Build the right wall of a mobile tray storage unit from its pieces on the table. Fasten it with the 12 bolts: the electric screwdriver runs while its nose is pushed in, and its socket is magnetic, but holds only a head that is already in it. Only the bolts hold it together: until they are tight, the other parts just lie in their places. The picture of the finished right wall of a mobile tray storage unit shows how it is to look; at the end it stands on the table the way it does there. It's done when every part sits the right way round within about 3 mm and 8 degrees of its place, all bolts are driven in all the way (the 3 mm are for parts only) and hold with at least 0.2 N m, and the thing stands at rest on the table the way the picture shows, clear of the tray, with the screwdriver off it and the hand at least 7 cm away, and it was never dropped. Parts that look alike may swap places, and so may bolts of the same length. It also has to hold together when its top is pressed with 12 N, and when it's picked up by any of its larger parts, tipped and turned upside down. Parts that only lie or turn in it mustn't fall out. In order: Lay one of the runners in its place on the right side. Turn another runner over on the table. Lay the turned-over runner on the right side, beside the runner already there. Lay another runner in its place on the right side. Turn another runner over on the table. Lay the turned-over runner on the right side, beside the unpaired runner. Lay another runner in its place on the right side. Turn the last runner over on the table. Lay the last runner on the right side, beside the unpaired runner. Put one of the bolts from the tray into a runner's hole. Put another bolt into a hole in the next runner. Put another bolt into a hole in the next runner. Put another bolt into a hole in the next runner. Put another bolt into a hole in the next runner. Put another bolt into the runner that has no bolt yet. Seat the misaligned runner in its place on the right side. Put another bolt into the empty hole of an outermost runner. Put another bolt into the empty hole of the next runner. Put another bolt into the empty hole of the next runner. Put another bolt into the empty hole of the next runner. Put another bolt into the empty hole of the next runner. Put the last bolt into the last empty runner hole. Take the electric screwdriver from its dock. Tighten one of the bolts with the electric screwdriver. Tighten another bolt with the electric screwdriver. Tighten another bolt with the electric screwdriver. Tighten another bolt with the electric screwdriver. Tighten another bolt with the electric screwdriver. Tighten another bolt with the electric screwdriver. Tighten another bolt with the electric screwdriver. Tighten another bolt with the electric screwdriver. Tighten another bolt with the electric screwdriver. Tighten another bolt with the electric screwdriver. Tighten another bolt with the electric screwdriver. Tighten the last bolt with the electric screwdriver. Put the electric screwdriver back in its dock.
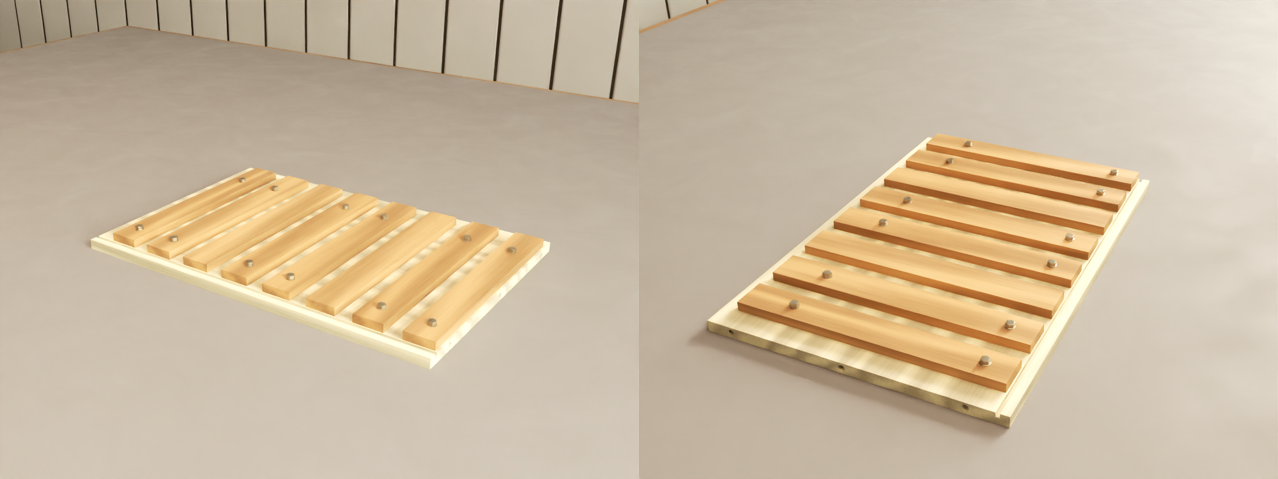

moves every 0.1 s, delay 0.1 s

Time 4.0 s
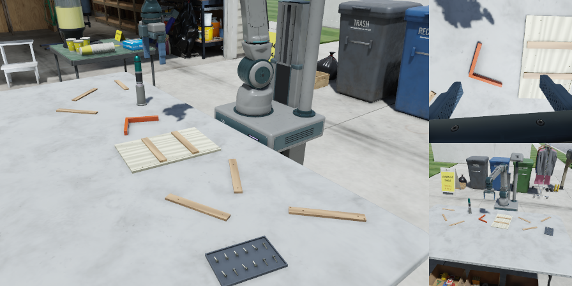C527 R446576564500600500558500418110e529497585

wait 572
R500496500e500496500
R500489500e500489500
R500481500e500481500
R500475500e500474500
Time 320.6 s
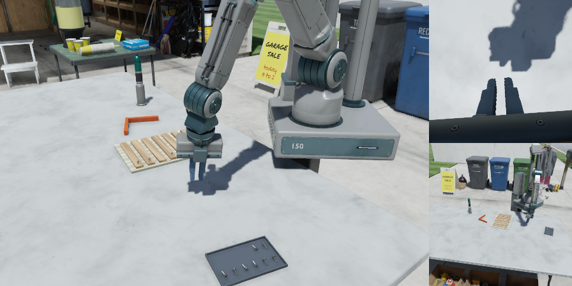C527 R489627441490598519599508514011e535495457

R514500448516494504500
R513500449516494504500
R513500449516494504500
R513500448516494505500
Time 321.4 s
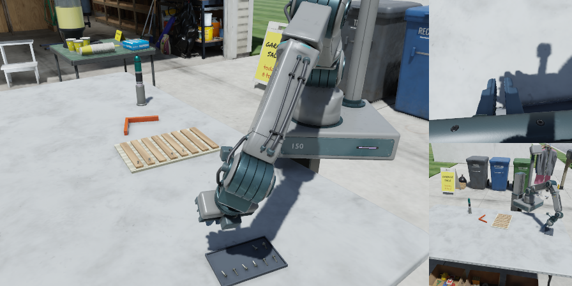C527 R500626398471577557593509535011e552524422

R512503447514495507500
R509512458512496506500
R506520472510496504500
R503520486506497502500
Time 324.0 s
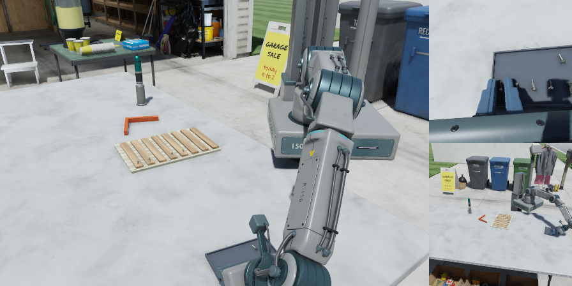C527 R504638378458561567588511546011e557558411

hold
hold
R500500500500500500489
hold
hold
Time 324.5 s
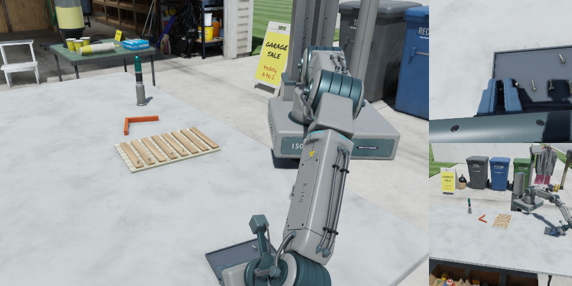C527 R504638378457561567588511546006e557558411

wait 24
R500501500
hold
hold
hold
hold
hold
hold
hold
hold
R500497501
R500487503499500499500
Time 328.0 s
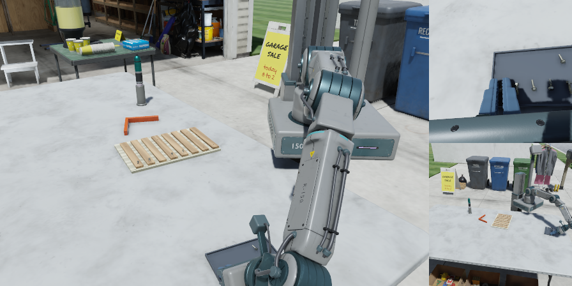C527 R504637378457561567588511546006e557558411

R499475508497499498500
R497468521494499497500
R496471535492499495500
R496483546491498494500
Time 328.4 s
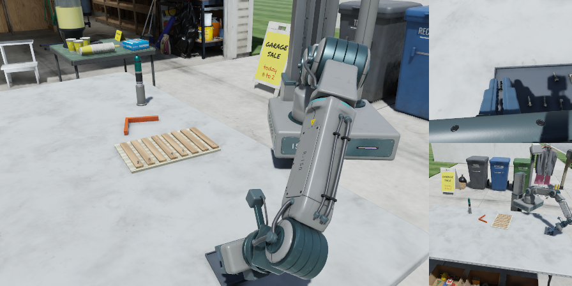C527 R503627387459568561588510547006e558535415

R496495552491498493500
R496500555491498493500
R495500556490498494500
R496500557490498494500
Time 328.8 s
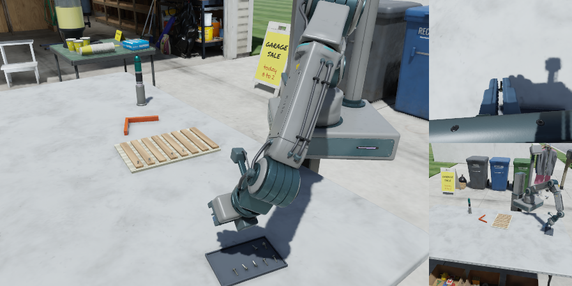C527 R501625409464579550587509549006e556513428

R496500556491498493500
R495499555491499493500
R493499554490499493500
R491499553490498492500
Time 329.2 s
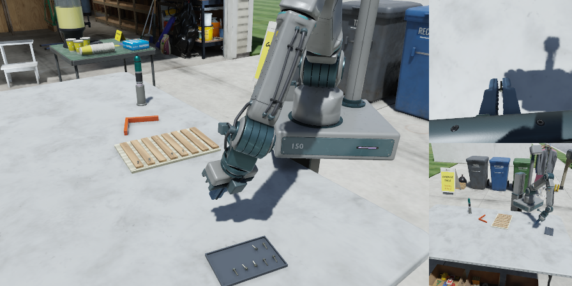C527 R499625432471588537586508550006e551498442

R488499552489498492500
R484499552488498491500
R482499551487497491500
R480499548487497491500e467488555
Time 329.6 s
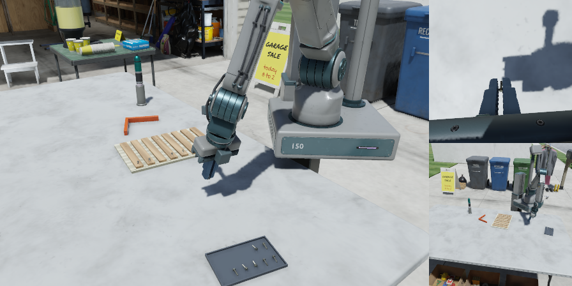C527 R493625453481596520585506552006e539490461

R480500545488498491500e469492556
R484500540489498492500
R488499538489498492500
R492498537489498492500e480500561
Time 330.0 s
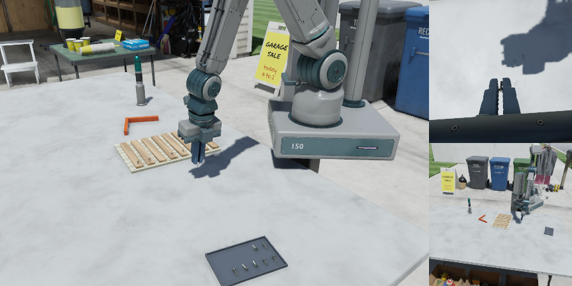C527 R486625470493600504584504553006e527488486

R494499538489499492500
R497501538489498492500
R501502541488498491500
R505501545487498489500
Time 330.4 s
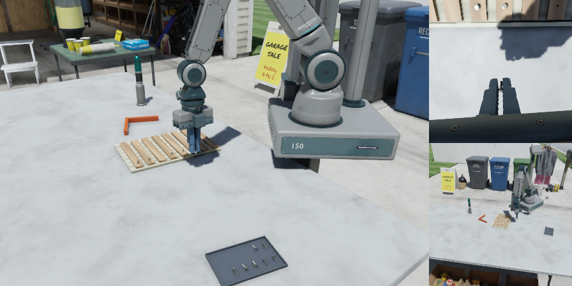C527 R485625486505599488583503555006e522490511

R509501548486498488500
R511501551485498488500
R512504549485498489500
R508513541487499490500
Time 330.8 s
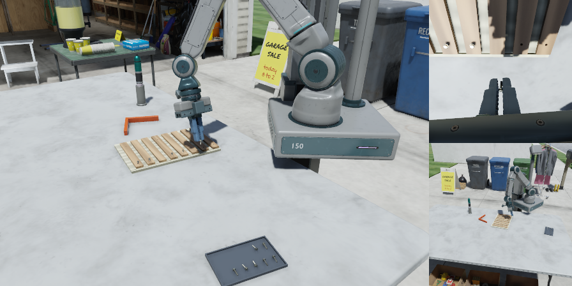C527 R489626507522592468582501557006e522497539

R504520529491499492500
R501520516
R500514506499500499500
hold
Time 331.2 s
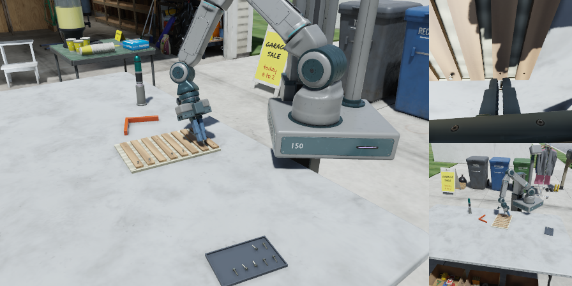C527 R490633515529587460581500558006e519507549

hold
hold
hold
hold
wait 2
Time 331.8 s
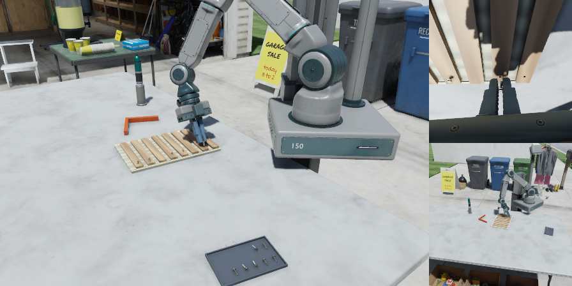C527 R490633515528587460582500558006e519507549

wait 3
R499501500497500504500
R499502501495500508500
R500501501494500508500
R500501500495500507500
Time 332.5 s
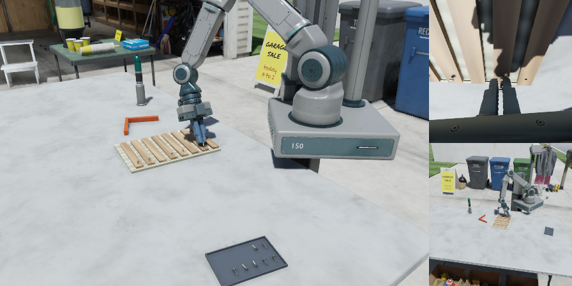C527 R489634515521587456581510558006e522508554

R499502500497500504500
R500503500
R499503500
R500504499
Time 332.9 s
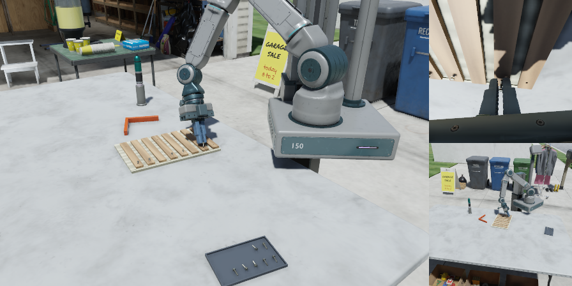C527 R489635515518586453581514557006e523509556

R500503500
hold
R501503500
hold
hold
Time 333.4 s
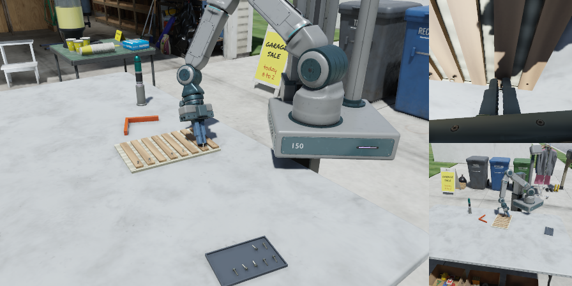C527 R489635515518586453581514557006e523509557

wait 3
R501502500
R501501500
R502501500
R503501500500500500500
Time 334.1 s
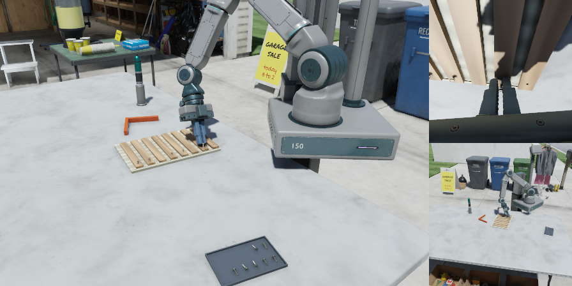C527 R489635515518586453581514557006e523509557

R502501500
hold
R500501500
R500502500
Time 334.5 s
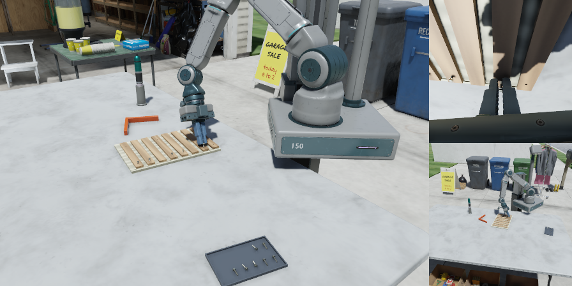C527 R489635515518586453581514557006e523509557

hold
hold
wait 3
R500500500500500500514
R500500500500500500505
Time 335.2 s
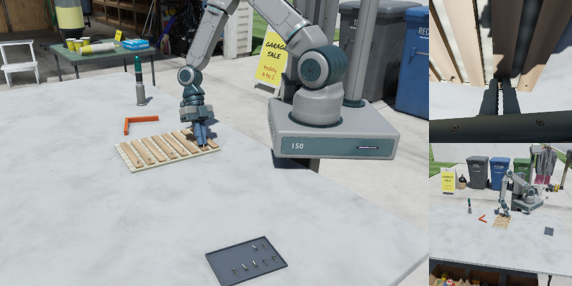C527 R489636515518586453581514557006e523510557

hold
hold
hold
hold
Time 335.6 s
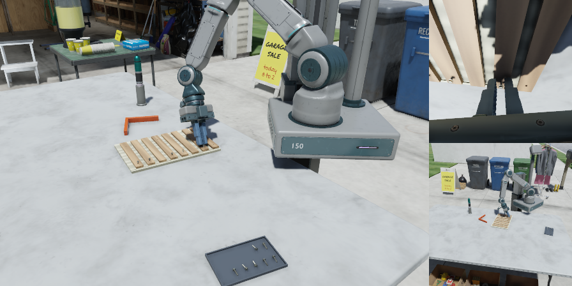C527 R489636515518586453581514557011e523510557

hold
hold
hold
hold
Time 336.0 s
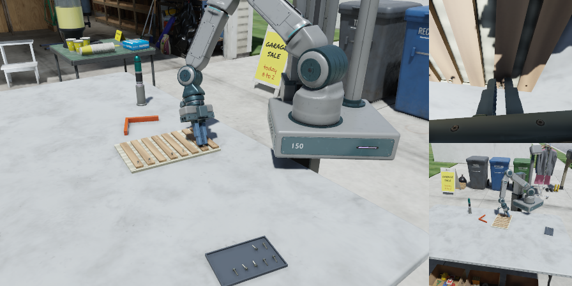C527 R489636515518586453581514557011e523510557

hold
hold
hold
hold
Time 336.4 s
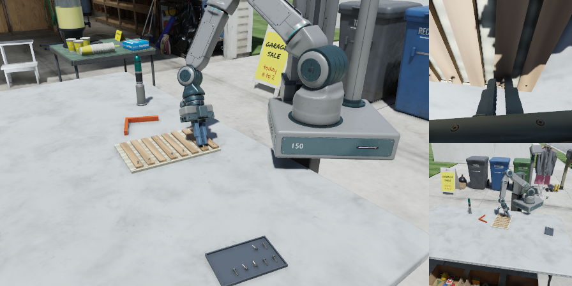C527 R489636515518586453581514557011e523510557

hold
R501497498
R501487495502500501500
R500479488505501503500
